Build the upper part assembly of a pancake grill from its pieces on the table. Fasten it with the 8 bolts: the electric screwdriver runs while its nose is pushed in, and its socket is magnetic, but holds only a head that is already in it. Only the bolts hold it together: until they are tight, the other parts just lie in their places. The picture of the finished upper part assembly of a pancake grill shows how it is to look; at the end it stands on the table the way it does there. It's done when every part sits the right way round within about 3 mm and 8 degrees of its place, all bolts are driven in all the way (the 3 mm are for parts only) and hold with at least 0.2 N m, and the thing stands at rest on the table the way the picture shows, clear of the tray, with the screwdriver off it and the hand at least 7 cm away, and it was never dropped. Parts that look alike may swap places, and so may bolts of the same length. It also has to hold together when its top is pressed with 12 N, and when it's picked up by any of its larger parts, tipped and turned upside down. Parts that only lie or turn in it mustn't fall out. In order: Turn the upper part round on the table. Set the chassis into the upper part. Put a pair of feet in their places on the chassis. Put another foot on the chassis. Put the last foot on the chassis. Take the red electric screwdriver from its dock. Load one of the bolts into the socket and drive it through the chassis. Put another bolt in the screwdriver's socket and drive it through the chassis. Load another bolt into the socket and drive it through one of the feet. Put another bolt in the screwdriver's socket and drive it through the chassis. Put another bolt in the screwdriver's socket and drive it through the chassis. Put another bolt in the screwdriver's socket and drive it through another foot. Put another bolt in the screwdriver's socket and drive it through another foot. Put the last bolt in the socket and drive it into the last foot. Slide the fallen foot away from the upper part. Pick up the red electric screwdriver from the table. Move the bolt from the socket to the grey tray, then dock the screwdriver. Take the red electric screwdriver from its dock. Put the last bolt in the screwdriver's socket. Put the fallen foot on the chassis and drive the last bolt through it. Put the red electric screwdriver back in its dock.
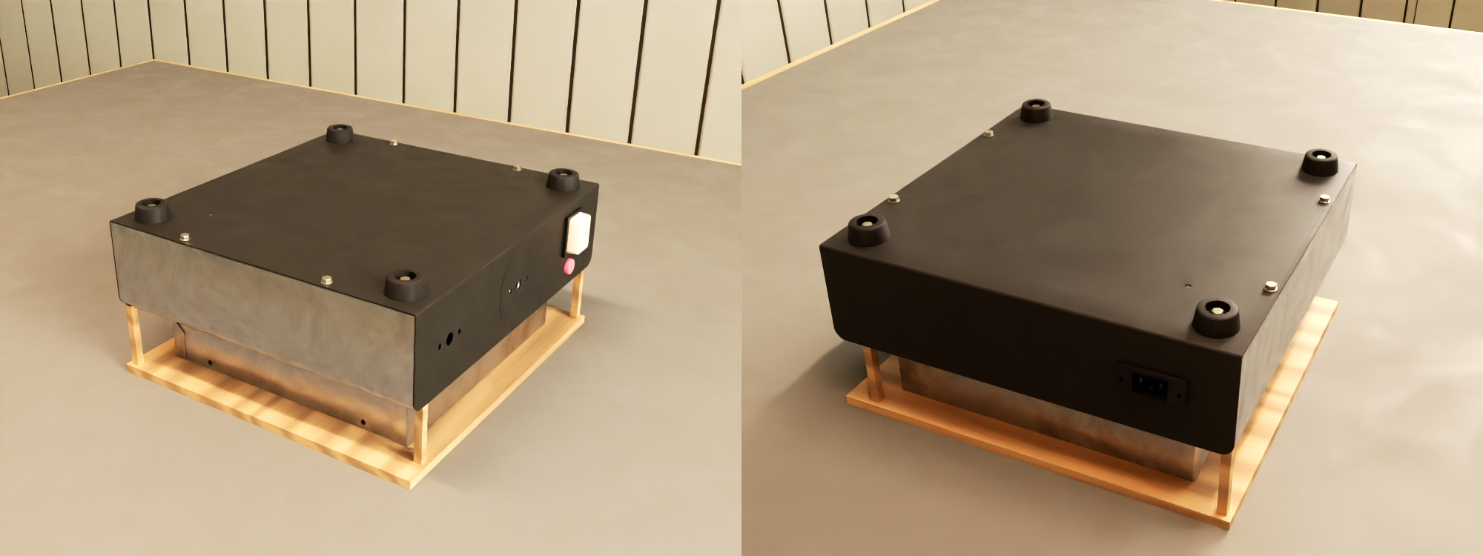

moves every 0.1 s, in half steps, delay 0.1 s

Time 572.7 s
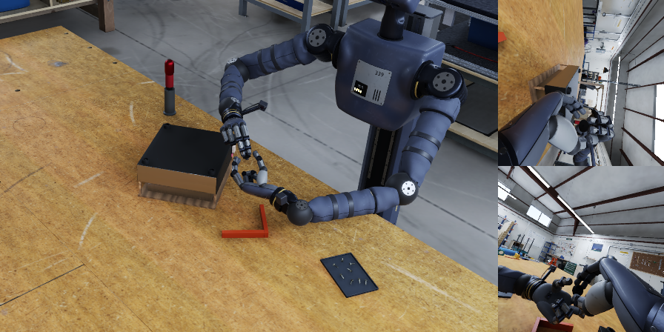C533 R513743633528557423486423438015t515532624i524561625m506562625r490543556l478542551e504740764 L514745629472443577589455499041t515481625i524426626m506426625r490460564l479461558e625756617

R492490523504500501500 L508516477
R489490534512498503500 L513520468498500499500
R488492544519498507500 L521520462493500496500
R488496553524498511500e480402544 L528516458485500494500
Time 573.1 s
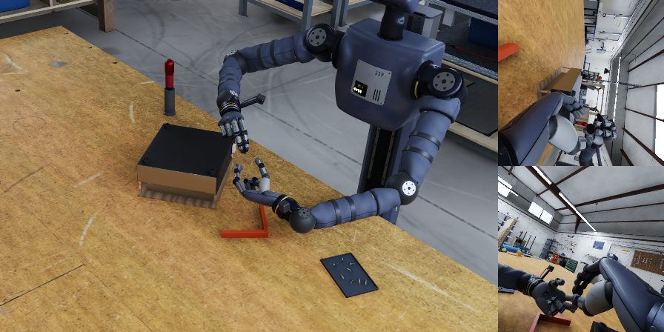C533 R511741639527562426488426434015t515532624i524561625m506562625r490543556l478542551e503734768 L516749624472444578589455500041t515481625i524426626m506426625r490460566l479461559e625756617

R488502559530498512500 L537506456477500492500
R485508562534496513500 L543498458472500490500
R484510564536496514500 L546494461468500489500
R484510564536498514500 L546492463464502488500
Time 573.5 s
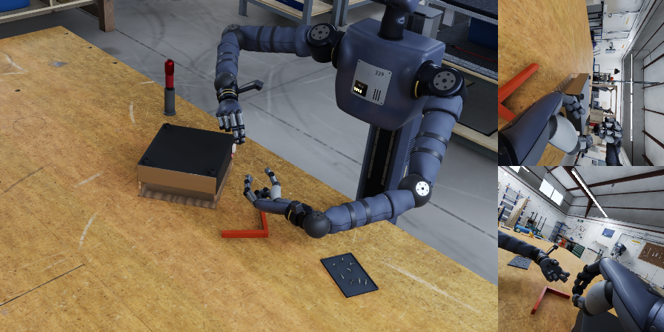C533 R508743652522579442496442419015t515532624i524561625m506562625r490543556l478542551e500714777 L524751615468460586586449508041t515481625i524426626m506426625r490460566l479461559e632752610

R484510564536498514500 L546490463464502488500
R485512562538498514500 L547492463464500488500
R485512560538498514500 L547492463464500488500
R486512558536496514500 L547488463464500486500e548450461
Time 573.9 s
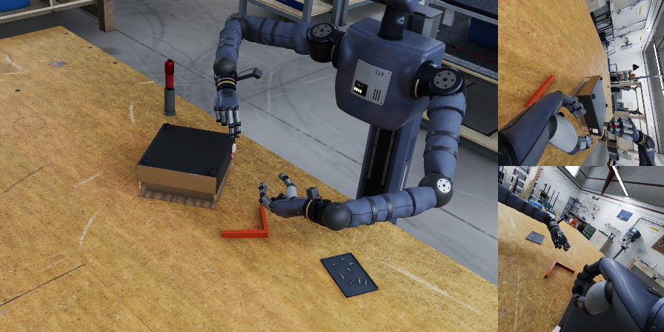C533 R504746667513593466502465406015t515532624i524561625m506562625r490543556l478542551e502707784 L534750607466488593581446522041t515481625i524426626m506426625r490460566l479461559e643744601

R487510556536496514500 L547488465464500486500
R485510554534498513500 L547490465464500488500
R488508544528498510500 L547492465464502488500
R490508535523498508500 L545492465464502486500
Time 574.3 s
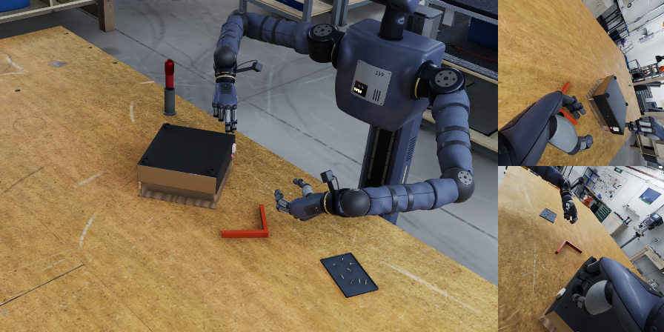C533 R500749680503599490505490401015t515532624i524561625m506562625r490543556l478542551e504704787 L544749600466516593576446537041t515481625i524426626m506426625r490460566l479461559e653734594

R494506523515498506500 L545490465464500486500
R497504512510498503500 L544490467464500488500
R499502504 L546490467464502488500
R500500500502500501500 L544490469464502486500e534456491
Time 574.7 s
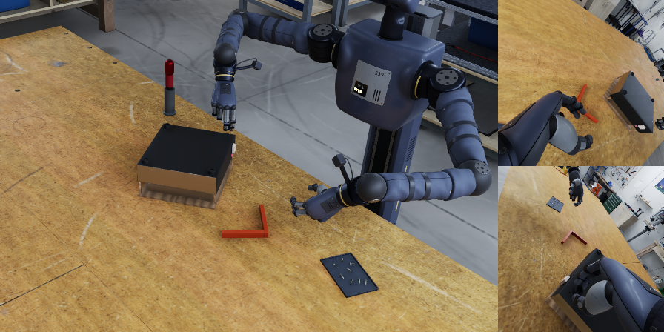C533 R499750684500600500507500400015t515532624i524561625m506562625r490543556l478542551e504704787 L554749592469543585571451551041t515481625i524426626m506426625r490460566l479461559e661726590

L544490469464500488500
L543490470464500488500
R502500501 L545494471464500486500
L543492470462500486500
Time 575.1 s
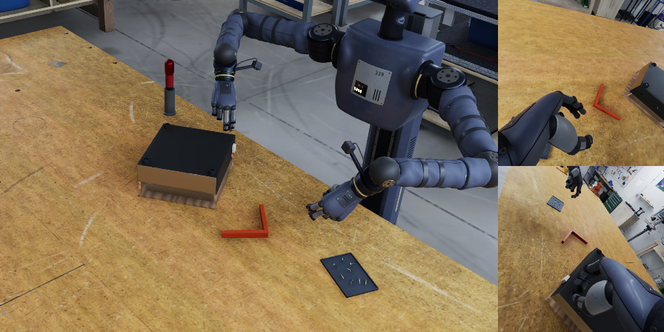C533 R499750684500600501507501400015t515532624i524561625m506562625r490543556l478542551e504704787 L564748585475567570566459563041t515481625i524426626m506426625r490460566l479461559e669718589

L543494470464500488500
L544492469464500488500
L546492469464502486500
L546494469464502486500
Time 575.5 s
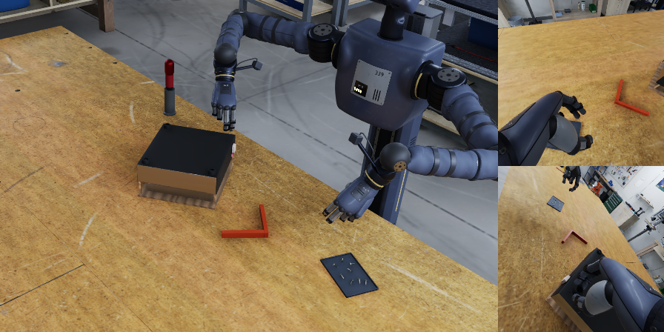C533 R499750684500600500507500400015t515532624i524561625m506562625r490543556l478542551e504704787 L574747577482585549563472573041t515481625i524426626m506426625r490460566l479461559e675712589

L544496469464500486500
L543496470464500488500
L543494470464500488500
L541494470464500486500
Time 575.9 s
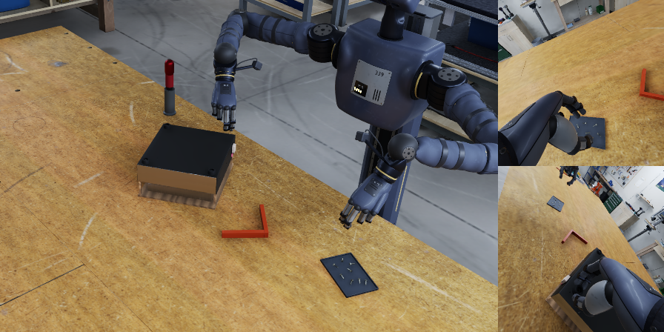C533 R499750684500600500507500400015t515532624i524561625m506562625r490543556l478542551e504704787 L584746570491596525561486578041t515481625i524426626m506426625r490460566l479461559e681709590

L538496473468500487500
L532496480475500491500
L523498485483500493500
L513500491489500495500
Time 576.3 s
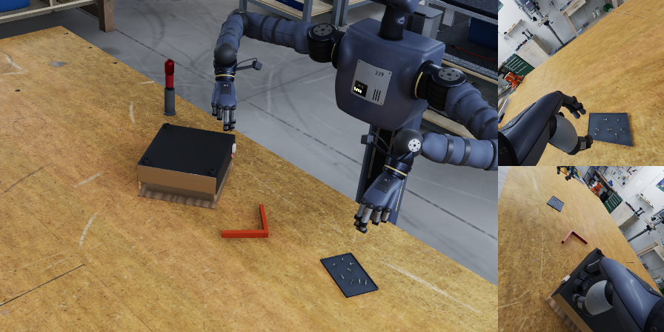C533 R499750684500600500507500400015t515532624i524561625m506562625r490543556l478542551e504704787 L592745564499600504560498580041t515481625i524426626m506426625r490460566l479461559e687707592

hold
L502500501
hold
Rt501508498
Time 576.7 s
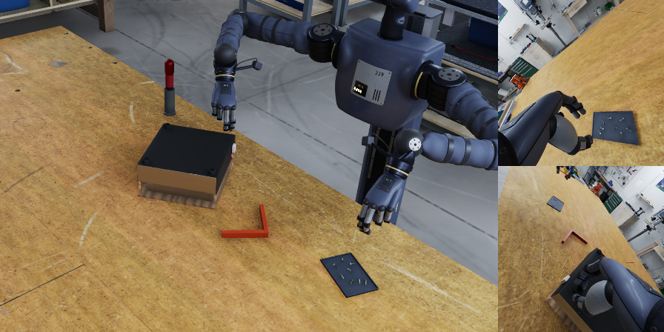C533 R499750684500600500507500400015t515532624i524561625m506562625r490543556l478542551e504704787 L593745563500600500560499580041t515481625i524426626m506426625r490460566l479461559e688707592

L500500500
Le502492501
hold
hold
hold
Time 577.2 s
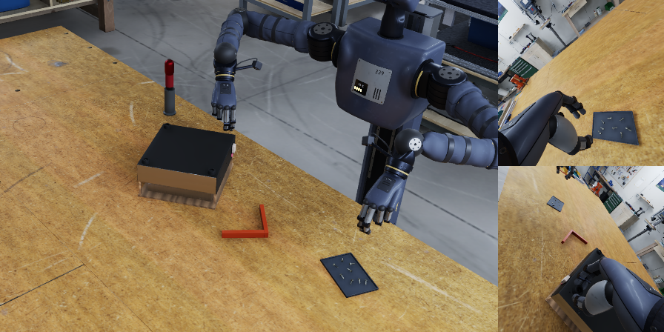C533 R499750684500600500507501400015t515532624i524561625m506562625r490543556l478542551e504703787 L593745563500600501560499580041t515481625i524426626m506426625r490460566l479461559e688706592

hold
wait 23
R500502500
R502506501
R502512499
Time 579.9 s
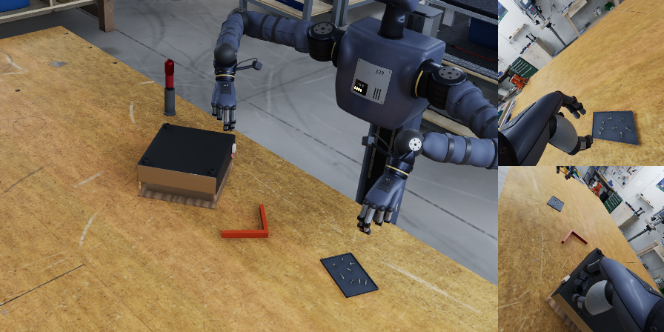C533 R499750684500600500507500400015t515532624i524561625m506562625r490543556l478542551e504703787 L593745563500600501560499580041t515481625i524426626m506426625r490460566l479461559e688706592

R505518497
R505522497
R502522499
R500518500
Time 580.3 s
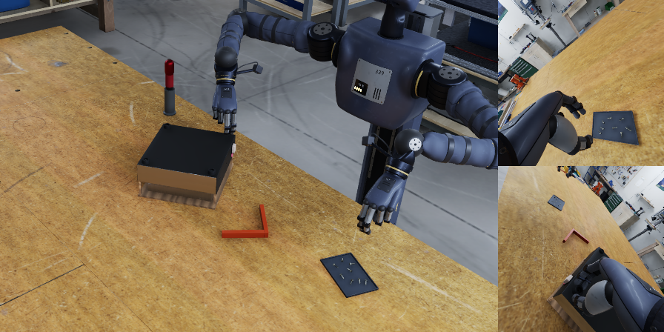C533 R500754684500600501507501400015t515532624i524561625m506562625r490543556l478542551e504703787 L593745563500600501560499580041t515481625i524426626m506426625r490460566l479461559e688706592

R500514500
R500510500
hold
R500502500
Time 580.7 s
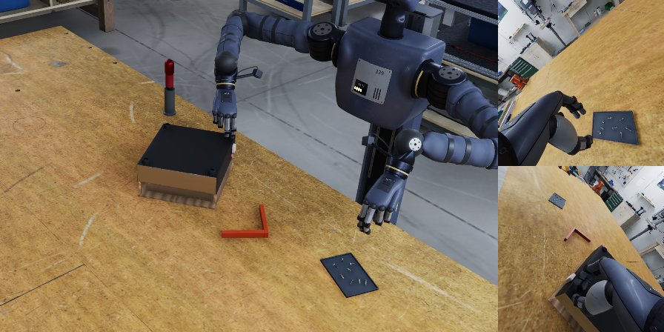C533 R500757684500600501507501400015t515532624i524561625m506562625r490543556l478542551e503704786 L593745563500600501560499580041t515481625i524426626m506426625r490460566l479461559e688706592

hold
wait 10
R498500501
Rt501506499i499496499m500497499
R500500500t500502500i500499500m500499500
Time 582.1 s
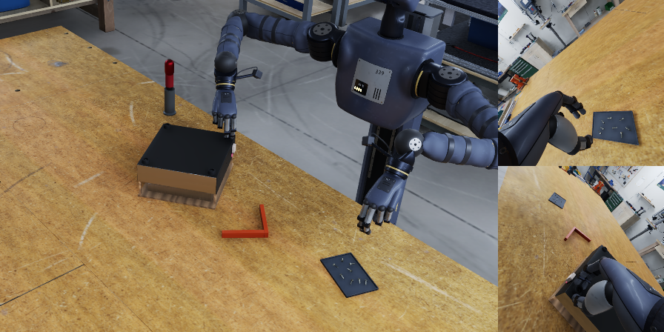C533 R499757684500600500507501400015t515532624i524561625m506562625r490543556l478542551e504704787 L593745563500600501560499580041t515481625i524426626m506426625r490460566l479461559e688706592

Rt500499500i500501500m500501500
Rt500498500i500502500m500502500
Rt500496500i500504500m500504500
Rt500495500i500505500m500505500
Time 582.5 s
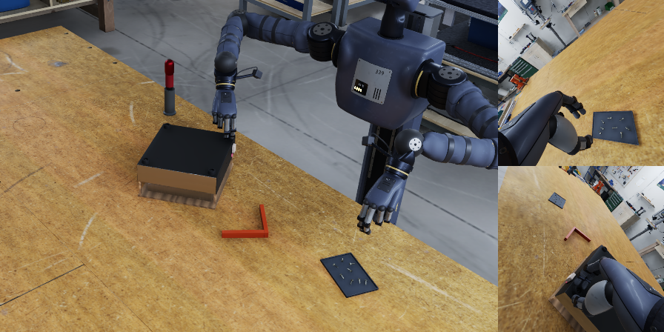C533 R500757684500600500507501400018t515530624i524563625m506564625r490544556l478542550e504704787 L593745563500600501560499580041t515481625i524426626m506426625r490460566l479461559e688706592

Rt500495500i500506500m500505500r500498504l500498504
Rm500504500l500499504
Rr500498507l500499504
Rr500499506l500499505
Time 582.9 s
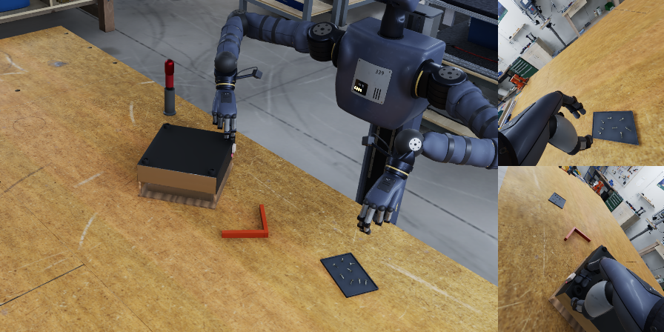C533 R500757684500600500507500400029t514525624i524569625m506569625r490542559l478541554e504704787 L593745563500600501560499580041t515481625i524426626m506426625r490460566l479461559e688706592

Rr500499505
Rr500499503l500499504
hold
Rr500500501
hold
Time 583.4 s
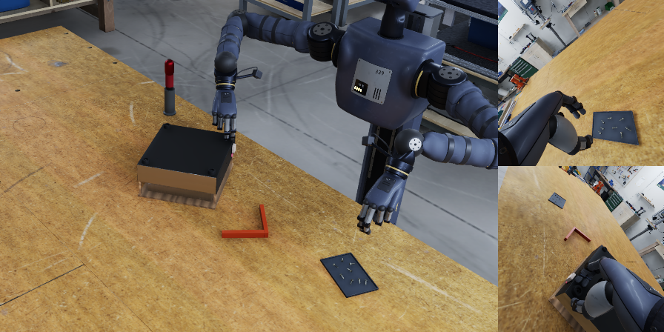C533 R500757684500600500507500400030t514524624i524569625m506570625r490540566l478539560e504704787 L593745563500600501560499580041t515481625i524426626m506426625r490460566l479461559e688706592

hold
hold
hold
hold
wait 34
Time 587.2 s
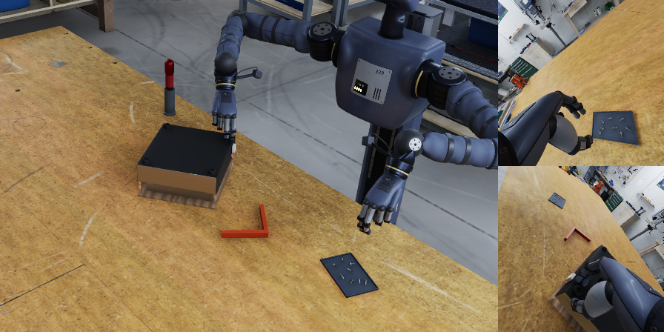C533 R500757684500600500507500400030t514524624i524569625m506570625r490540566l478539560e504704787 L593745563500600501560499580041t515481625i524426626m506426625r490460566l479461559e688706592

hold
hold
hold
hold
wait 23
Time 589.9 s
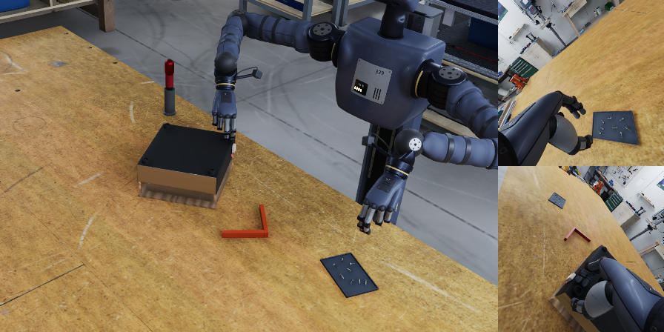C533 R500757684500600500507500400030t514524624i524569625m506570625r490540566l478539560e504704787 L593745563500600501560499580041t515481625i524426626m506426625r490460566l479461559e688706592

hold
hold
hold
hold
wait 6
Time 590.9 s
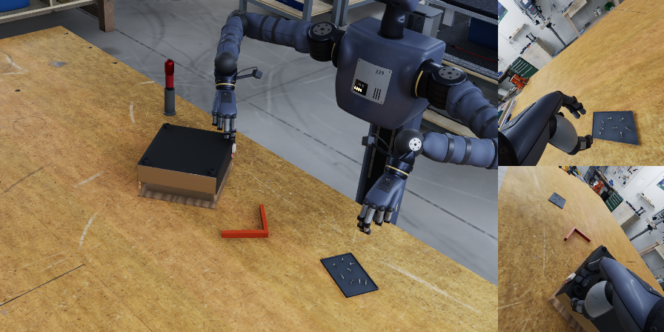C533 R500757684500600500507500400030t514524624i524569625m506570625r490540566l478539560e504704787 L593745563500600501560499580041t515481625i524426626m506426625r490460566l479461559e688706592

hold
hold
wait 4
R500496500 L500496500
R500490500 L501490498
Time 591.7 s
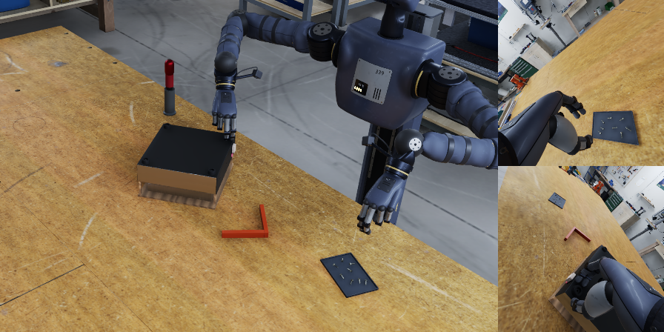C533 R500757684500600500507500400030t514524624i524569625m506570625r490540566l478539560e504704787 L593745563500600501560499580041t515481625i524426626m506426625r490460566l479461559e688706592

R497482503t501498500i500502500m500501500 L500486500499498502500
R490474514 L501486502499494502500
R481470530500502500500t500496500i500504500m500504500 L503494505499488504500
R471468546500504500500 L502508507500482506500
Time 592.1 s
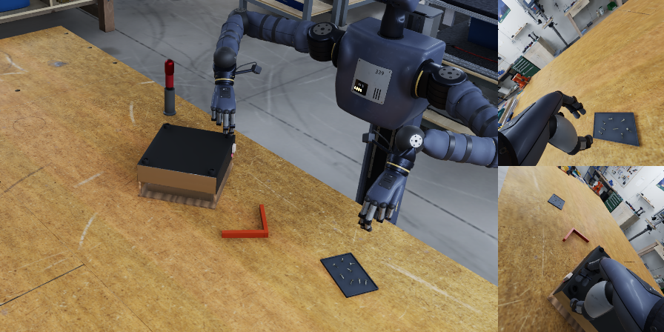C533 R498753686500600500507500400033t515523624i524571625m506571625r490540566l478539560e504703788 L593743563499600500558500582041t515481625i524426626m506426625r490460566l479461559e688706592

R461470560502506501500t500493500i500507500m500507500 L504526509502474507500
R455476573502508501500 L505540514502468509500
R452478578502508501500t500493500i500507500m500507500 L504550516501466511500
R449478579502506501500t500494500i500505500m500506500 L504552516502466509500
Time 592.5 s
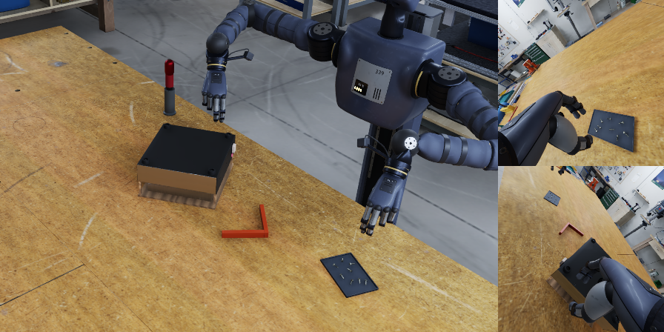C533 R489747699499600501502501400047t515516624i524578625m506578625r490540566l478539560e511699797 L593749565493600500540502592041t515481625i524426626m506426625r490460566l479461559e688708592

R447478579502506499500t500493500i500506500m500506500 L505554514502464509500
R447478579504508499500t500494500i500506500m500506500 L503554513501464511500
R449478579504508501500t500494500i500506500m500506500 L503554513501466511500
R452476578502508501500t500495500e527496522 L506554514502466509500
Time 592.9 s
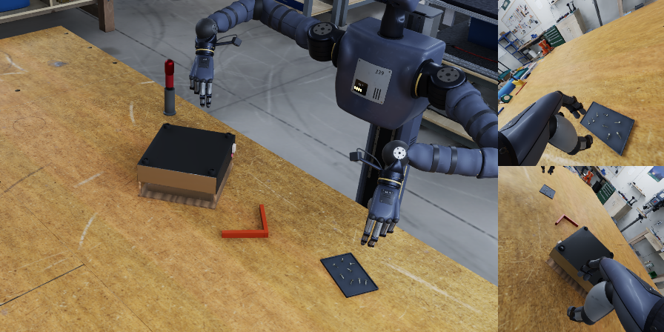C533 R478742716500600503497503400062t515509624i524585625m506585625r490540566l478539560e519694805 L594761568486599499514503599041t515481625i524426626m506426625r490460566l479461559e686713593

R452474578502508501500i500503500m500503500 L506554516502464509500e482524499
R450476577502506501500e517500513 L504554516502464509500
R447478579504506501500 L502554515501466511500e477526500
R450478577504508499500 L502554515502466509500
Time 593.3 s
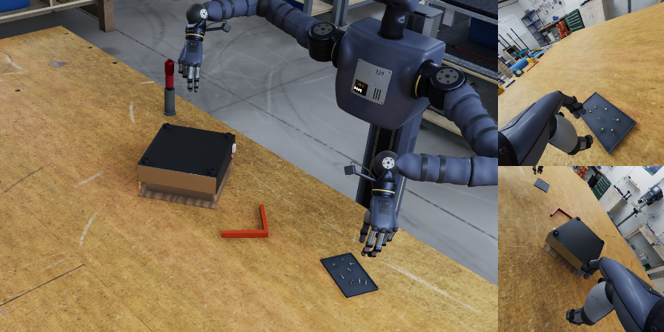C533 R468737733499600504492504400069t515505624i524589625m506589625r490540566l478539560e524693809 L595772571479598495488502599041t515481625i524426626m506426625r490460566l479461559e683719593

R450476577502508499500 L501544511502468509500
R449478579502508501500 L504540509500474506500
R447478579504506501500 L502526507501482504500
R448480577504506501500 L501514504501490502500
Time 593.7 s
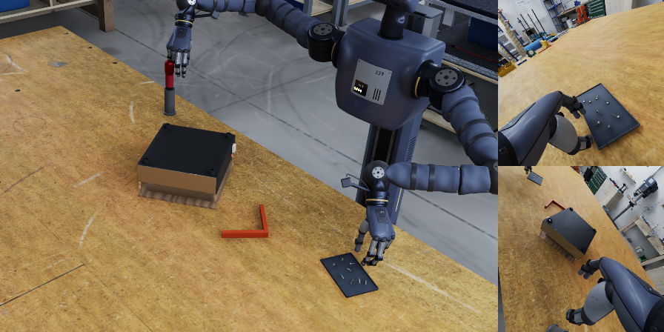C533 R456732750500600506485505401070t515505624i524589625m506589625r490540566l478539560e525693810 L595782573475596491467501594041t515481625i524426626m506426625r490460566l479461559e679725593

R451484572502506501500 L501506502
R455488564502506501500
R465494553502506501500 L502500501500500500500
R475498537
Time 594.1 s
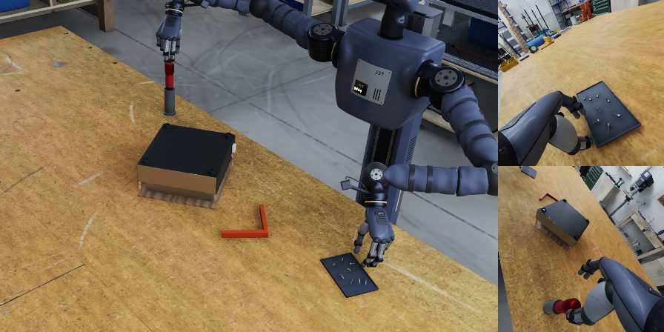C533 R446729765500600507481506402070t515505624i524589625m506589625r490540566l478539560e522693808 L595783574475596491464500593041t515481625i524426626m506426625r490460566l479461559e678727593

R486500521502502501500
hold
hold
hold
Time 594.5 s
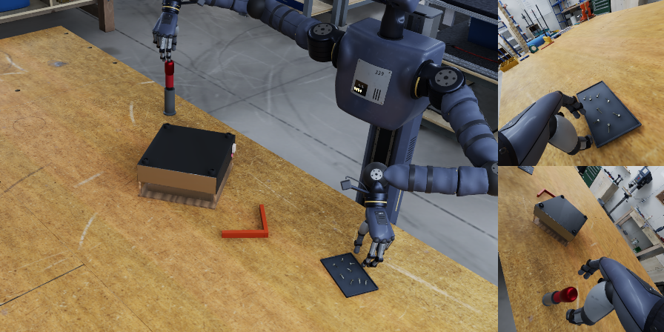C533 R444729769500600507480507402070t515505624i524589625m506589625r490540566l478539560e520694806 L595783574475596491464500593041t515481625i524426626m506426625r490460566l479461559e678727593

hold
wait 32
R499506502
R499516504
R498528506499500502500
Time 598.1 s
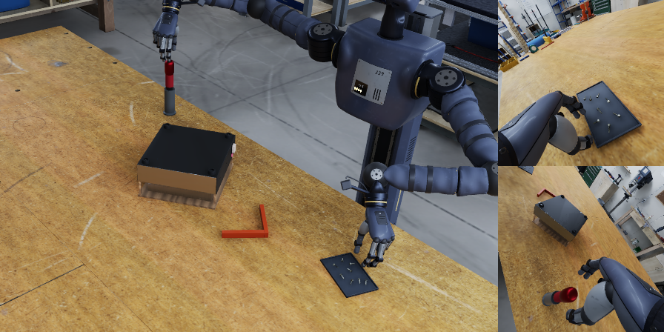C533 R444729769500600507480507402070t515505624i524589625m506589625r490540566l478539560e520694806 L595783574475596491464500593041t515481625i524426626m506426625r490460566l479461559e678727593

R498538506
R499546504
R498552499
R498554499
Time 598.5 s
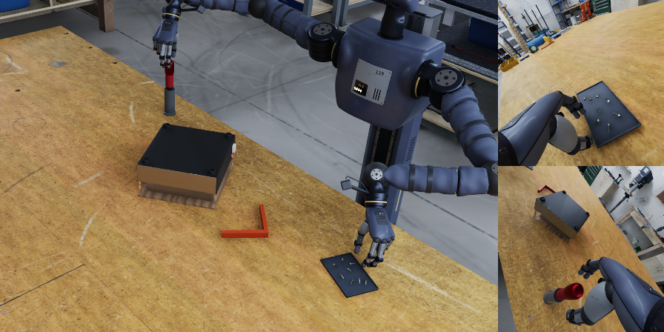C533 R443737770499600507480507402070t515505624i524589625m506589625r490540566l478539560e521694807 L595783574475596491464500593041t515481625i524426626m506426625r490460566l479461559e678727593

R500552500
R500548500
R501540502 L500500500
R502528501
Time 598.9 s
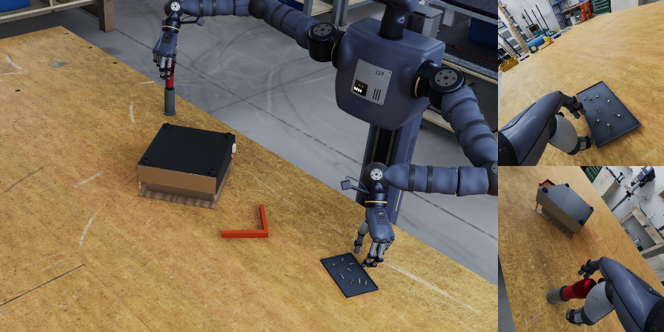C533 R443748770499600507480507402070t515505624i524589625m506589625r490540566l478539560e521694807 L595783574475596491464500593041t515481625i524426626m506426625r490460566l479461559e678727593

R502518501
hold
hold
hold
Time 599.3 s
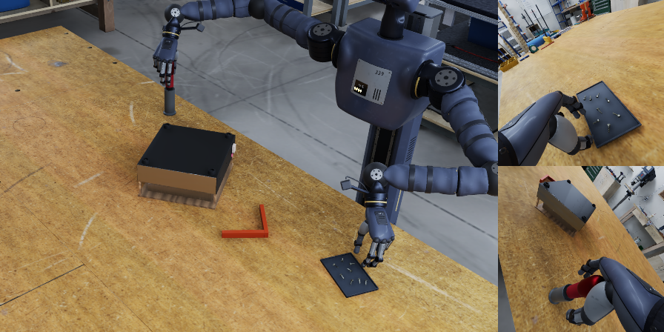C533 R443753770499600507480507402070t515505624i524589625m506589625r490540566l478539560e521694807 L595783574475596491464500593041t515481625i524426626m506426625r490460566l479461559e678727593

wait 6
R500500500
R500502500
R499506498
R499508498
R500510500
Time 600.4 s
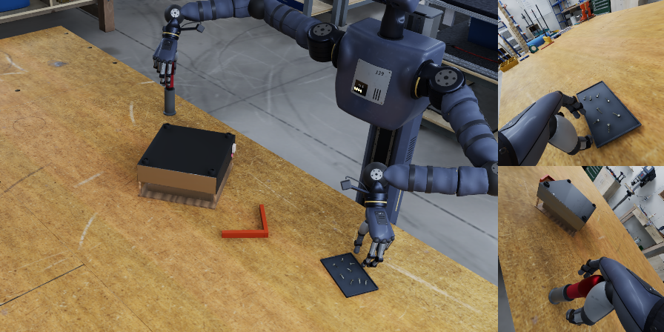C533 R443753770499600507480507402070t515505624i524589625m506589625r490540566l478539560e521694807 L595783574475596491464500593041t515481625i524426626m506426625r490460566l479461559e678727593

R500512500
R500512500
R501510498
R500510500
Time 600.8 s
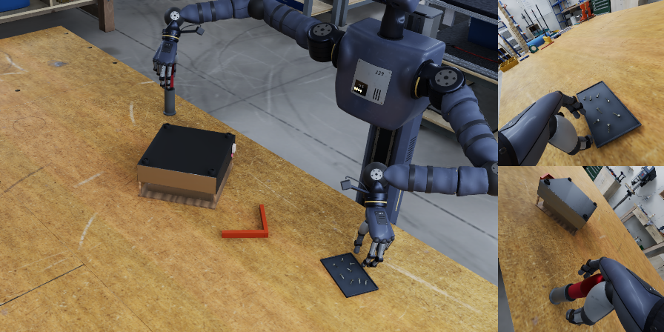C533 R443756770499600507480507402070t515505624i524589625m506589625r490540566l478539560e521695807 L595783574475596491464500593041t515481625i524426626m506426625r490460566l479461559e678727593

R500508500
R499508502
hold
hold
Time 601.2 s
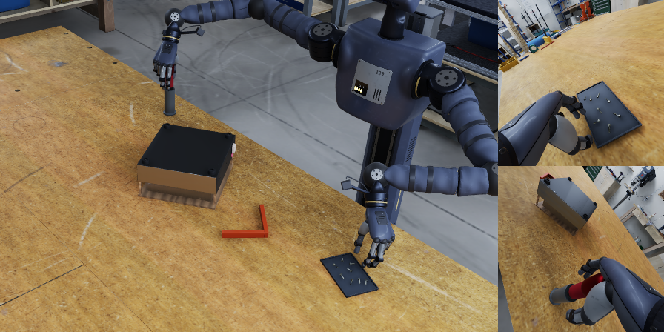C533 R443756770499600507480506402070t515505624i524589625m506589625r490540566l478539560e521695807 L595783574475596491464500593041t515481625i524426626m506426625r490460566l479461559e678727593

Rt500503500i500497500m500497500
Rt500511500i500488500m500489500
Rt500512500i500487500m500488500
Rt500511500i500488500m500488500
Rt500509500i500495500m500495500
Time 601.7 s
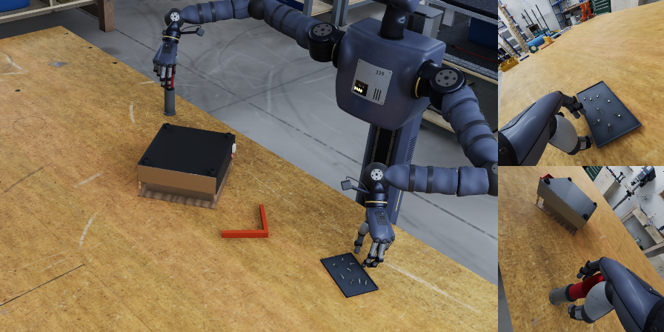C533 R443756770499600507480506402049t515515624i524578625m506579625r490540566l478539560e521695807 L595783574475596491464500593041t515481625i524426626m506426625r490460566l479461559e678727593

Rt500502500i500495500m500495500
Rt500503500m500496500
Rt501500500i499500500m500499500
Rt501509499i499497500m500497499r500500499l501500499
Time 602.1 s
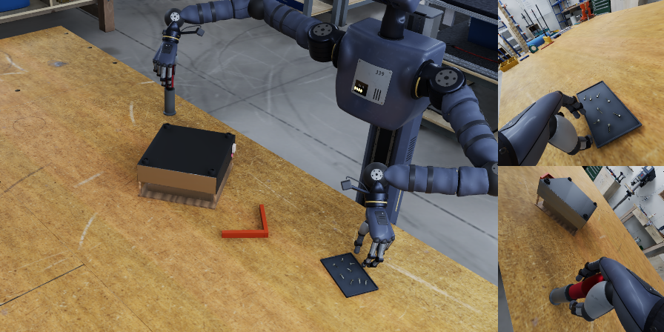C533 R443756770499600507480506402037t515520624i524572625m506572625r490540566l478539560e521695807 L595783574475596491464500593041t515481625i524426626m506426625r490460566l479461559e678727593

Rt501516497i499493499m500494498r500500497l501500497
Rt501518496i499491499m500492498
Rt499496501i501502500m500502501r500500501l500500501
Rt499493501i501505501
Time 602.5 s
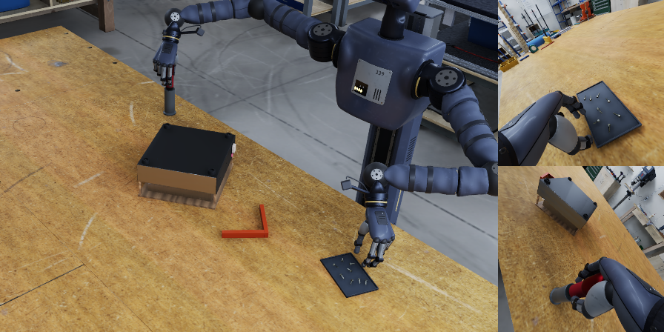C533 R443756770499600507480507402024t516528623i523567625m506567624r490540563l479540557e521695807 L595783574475596491464500593041t515481625i524426626m506426625r490460566l479461559e678727593

Rt499492501i501506501m500505502
Rt500498500i500499500m500498500
Rt500501500i500494500m500495500
hold
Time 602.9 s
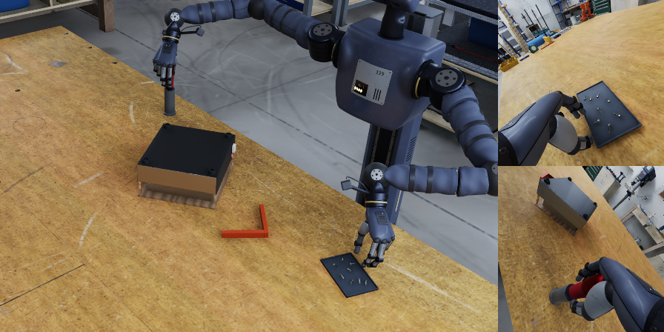C533 R443756770499600507480506402034t515521624i524571626m506570625r490540566l479539559e521695807 L595783574475596491464500593041t515481625i524426626m506426625r490460566l479461559e678727593

Ri500495500m500495500
Ri500495500m500495500
Rt500502500i500498500m500499500
Rt501511498i499495498m500496498r500500499l500500499
Rt502520495i498492497m500493496r500500497l500500497
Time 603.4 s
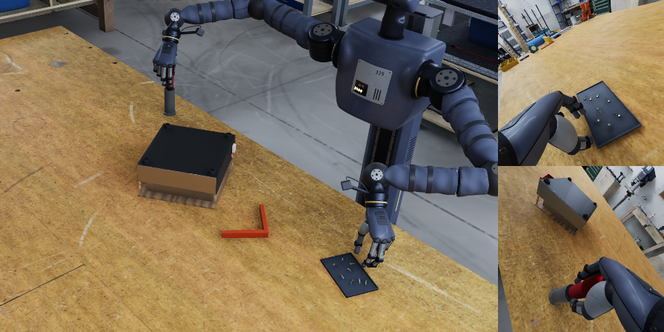C533 R443756769499600507480506402027t515523624i524565626m506565626r490540566l479539559e521695807 L595783574475596491464500593041t515481625i524426626m506426625r490460566l479461559e678727593

Rt502522493i498489496m500490495
Rt502519494r500500497
Rt502520494i499487496m500489496r500500497l501501498
R499504502500500500500l501501498
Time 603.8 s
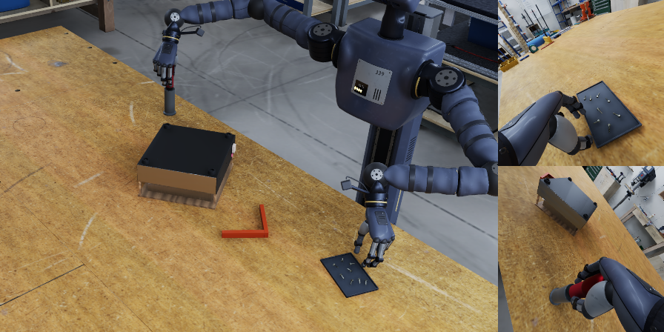C533 R443757770499600507480506402022t515527624i523564625m506564624r490540562l479540556e521695807 L595783574475596491464500593041t515481625i524426626m506426625r490460566l479461559e678727593

Rt501520494r500500497l500501498
Ri498489497l500500498
Rr500501497l500500498
Rl500500498
Rr500501498l500501498
Rr500501498
R501500502l500501499
